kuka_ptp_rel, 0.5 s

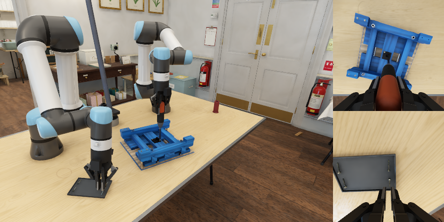R joints -8 9 133 149 98 46, 507 -378 51, 9 -15 -98, 81 58 -1, 10. L joints 33 7 100 108 91 33, 434 22 233, 2 0 -100, 0 100 0, 36. Camera 1106 -685 624, -62 69 -38, 73 68 4

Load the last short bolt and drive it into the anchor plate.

L: PTP_REL {A1 0.16, A2 0.26, A3 -0.37, A4 -0.11, A5 0.00, A6 0.16}
L: GRIP(0.9)
